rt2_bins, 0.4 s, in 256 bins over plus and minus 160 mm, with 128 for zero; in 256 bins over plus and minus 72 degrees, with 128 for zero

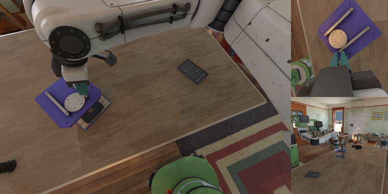R 711 319 185, -10 33 -94, 100 2 -10, 11. Base. Head -20 68. Camera 495 176 501, 34 -13 -93, -34 -94 0

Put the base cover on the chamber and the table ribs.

0 128 128 128 128 128 128 225 128 132 128 128 128
